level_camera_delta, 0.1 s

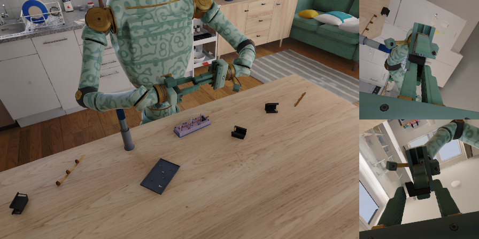R 28 450 771, 89 1 45, -44 -17 88, 44. L 42 447 783, -90 0 -44, 8 -98 -16, 9. Base. Camera 1517, -3 63 78, 100 5 0

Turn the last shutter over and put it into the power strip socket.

R500499500500500500460 L500500500500500500495
